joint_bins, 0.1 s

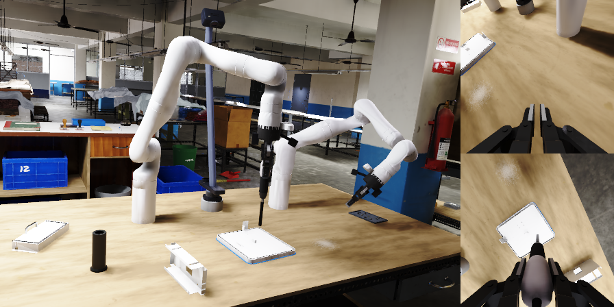R joints 22 28 -21 75 10 79 17, 463 -44 293, 0 0 -100, 87 -50 0, 34. L joints -69 62 -60 90 23 84 146, 368 478 112, -32 -55 -77, -67 71 -23, 8. Camera 1456 -725 551, -86 47 -18, 47 88 8

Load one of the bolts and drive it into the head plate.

122 129 129 131 128 124 134 0 122 123 127 129 138 123 136 27
